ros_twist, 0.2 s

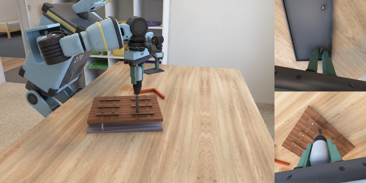R 550 -387 973, 0 -1 -100, -34 -94 1, 36. L 482 456 777, 0 0 -100, -50 87 0, 12. Base. Camera 779 -1251 1286, -24 89 -38, 97 25 -1

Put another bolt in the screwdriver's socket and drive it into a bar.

right_twist: {linear: {x: 0.000, y: 0.000, z: 0.000}, angular: {x: 0.00, y: 0.00, z: 0.00}}
right_gripper: {position: 0.001}
left_twist: {linear: {x: 0.001, y: -0.001, z: -0.007}, angular: {x: 0.00, y: 0.00, z: 0.00}}
left_gripper: {position: 0.012}
cmd_vel: {linear: {x: 0.000, y: 0.000}, angular: {z: 0.00}}
